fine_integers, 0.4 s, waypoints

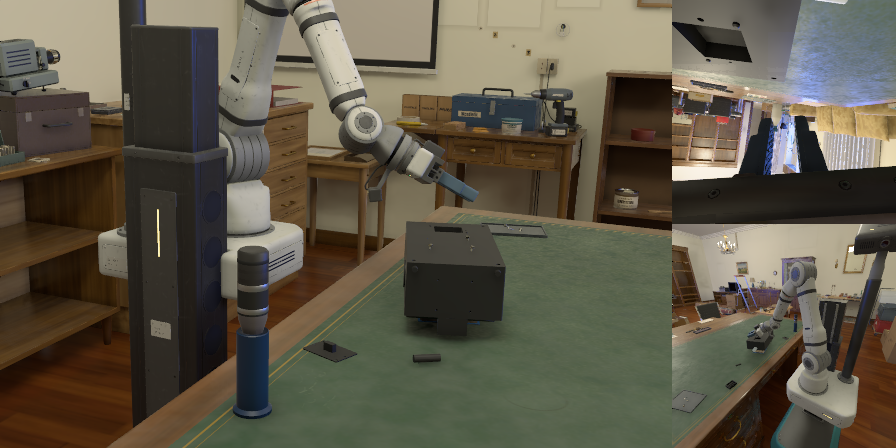R 4 -522 173, 31 -82 -48, 88 44 -19, 19. Base. Camera -1402 -920 461, 88 41 -24, 43 -90 3
403,-52191,17335,10469,19212,-8554,1914,0,0,0

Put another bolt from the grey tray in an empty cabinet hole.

13639,-52047,14409,7103,23789,-5752,2314,2,-1,0
